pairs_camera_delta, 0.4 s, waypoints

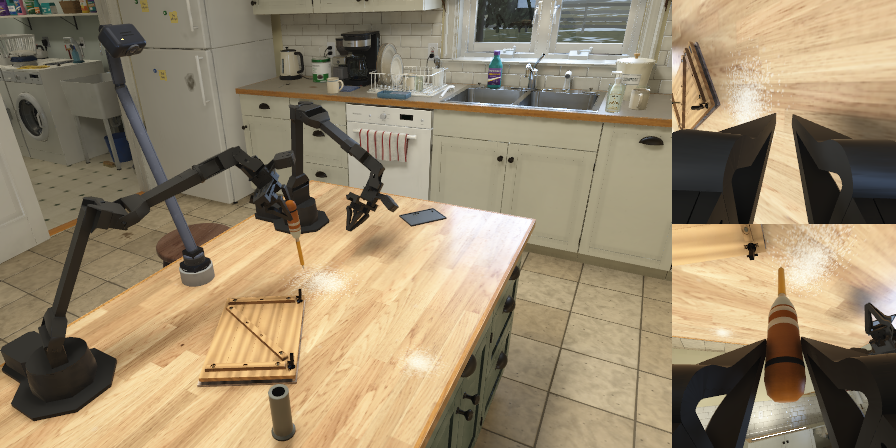R -118 -28 1245, 63 69 37, 4 -51 86, 31. L 47 12 1530, -42 91 5, 48 17 86, 14. Camera 784, -5 -90 -44

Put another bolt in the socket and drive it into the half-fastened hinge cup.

R: position x=+15 y=+24 z=-31 rotation rx=-4.5 ry=-12.9 rz=-1.9 grip=-4 | L: position x=+53 y=-23 z=+58 rotation rx=-6.1 ry=+31.3 rz=-4.2 grip=-4
